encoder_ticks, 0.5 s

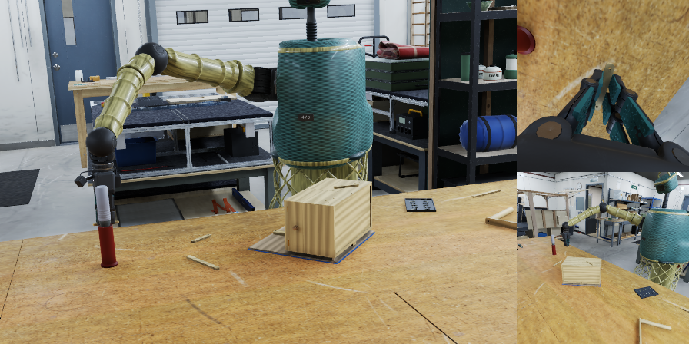R joints 112 31 28 62 -47 -59 -120, 938 -460 90, 2 -4 -100, -79 -62 1, 12. Torso joints 612. Base. Camera 2532 515 626, -93 -29 -22, -28 96 -5
3317,2405,2367,2750,1511,1371,688,12,612,0,0,2048

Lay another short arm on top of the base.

3392,2383,2352,2838,1429,1384,571,0,612,0,0,2048
